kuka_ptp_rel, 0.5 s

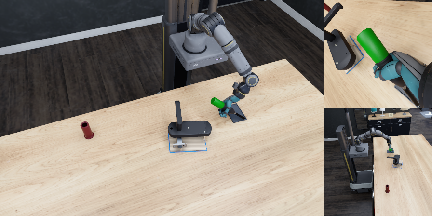R joints 16 53 34 90 101 -69 68, 567 -74 827, 71 -57 -41, -64 -29 -71, 0, tips 13 42 100, 19 48 102, 4 33 101. Torso joints 502. Base. Camera 1123 -613 1789, -58 22 -79, 35 94 0

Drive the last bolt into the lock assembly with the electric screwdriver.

PTP_REL {A1 1.75, A2 -3.30, A3 -2.47, A4 9.58, A5 -11.86, A6 10.20, A7 14.26}
